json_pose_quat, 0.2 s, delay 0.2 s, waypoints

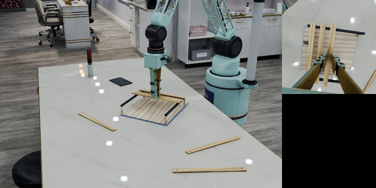R 583 217 97, 0 0 -100, 70 71 0, 21. Base. Camera 1126 1828 786, -25 -89 -38, -96 28 -1
{"arm": {"position": [0.583, 0.217, 0.097], "rotation": [0.001, 0.380, 0.925, 0.000], "gripper": 0.021}, "base": [0.000, 0.000, 0.000]}

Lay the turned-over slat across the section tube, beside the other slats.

{"arm": {"position": [0.584, 0.217, 0.087], "gripper": 0.010}}
